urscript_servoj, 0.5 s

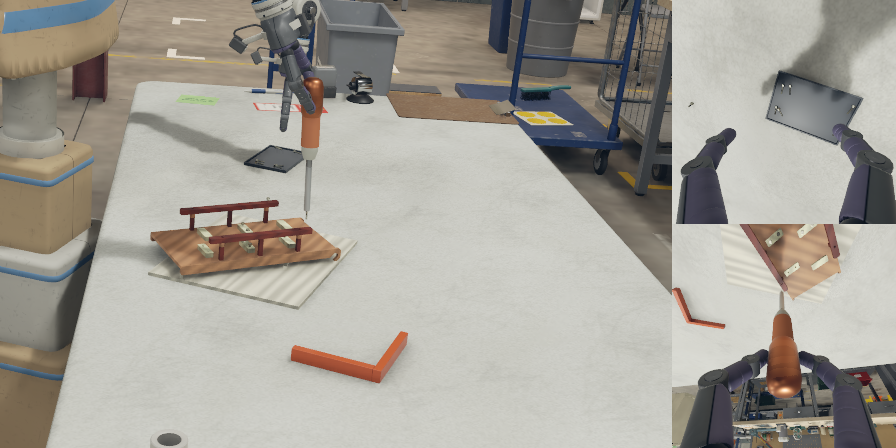R joints 109 12 -104 68 -68 1 51, 583 -143 288, 44 9 -89, -13 99 4, 29, tips 0 -24 145, 0 22 146. L joints 82 55 -95 90 -71 4 51, 392 359 96, 0 -19 -98, -28 94 -18, 114, tips 0 65 146, 0 -65 147. Torso joints 524. Base. Camera 1027 -1787 739, -21 91 -36, 96 26 9
servoj([1.9035, 0.2154, -1.8145, 1.1921, -1.1837, 0.0169, 0.8869]) # right
rq_move(197) # right
set_thumb([0.000, -0.024, 0.145]) # right
set_index([0.000, 0.022, 0.146]) # right
servoj([1.4305, 0.9539, -1.6638, 1.5629, -1.2389, 0.0709, 0.8840]) # left
rq_move(25) # left
set_thumb([0.000, 0.065, 0.146]) # left
set_index([0.000, -0.065, 0.147]) # left
set_torso([0.524])
set_base([0.000, 0.000, 0.0000])

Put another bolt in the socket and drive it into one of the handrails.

servoj([1.8955, 0.2220, -1.8233, 1.2041, -1.1691, 0.0055, 0.8837]) # right
rq_move(226) # right
set_thumb([0.000, 0.000, 0.135]) # right
set_index([0.000, -0.011, 0.130]) # right
servoj([1.5735, 0.9055, -1.8516, 1.6347, -1.2725, -0.0273, 0.6665]) # left
rq_move(24) # left
set_thumb([0.000, 0.066, 0.146]) # left
set_index([0.000, -0.064, 0.147]) # left
set_torso([0.522])
